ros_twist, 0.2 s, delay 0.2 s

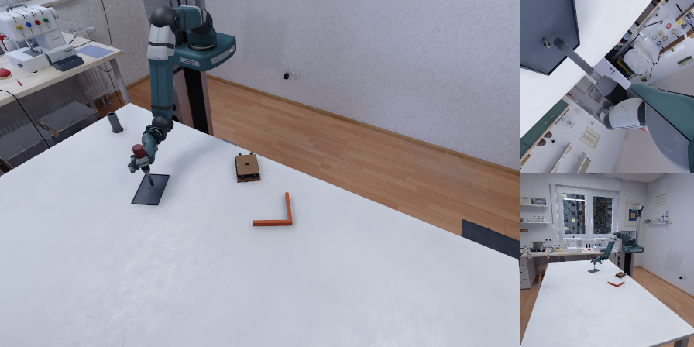R 255 -724 146, -33 -94 0, 94 -33 5, 0, tips 35 65 102, 20 40 65, 5 40 64. Base. Camera 942 -1101 780, -31 63 -71, 89 46 2

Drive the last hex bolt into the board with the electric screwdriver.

twist: {linear: {x: 0.000, y: 0.016, z: 0.023}, angular: {x: 0.00, y: 0.00, z: 0.00}}
gripper: {position: 0.000}
thumb: {thumb_x: 0.000, thumb_y: 0.000, thumb_z: 0.000}
index: {index_x: 0.000, index_y: 0.000, index_z: 0.000}
middle: {middle_x: 0.000, middle_y: 0.000, middle_z: 0.000}
cmd_vel: {linear: {x: 0.000, y: 0.000}, angular: {z: 0.00}}
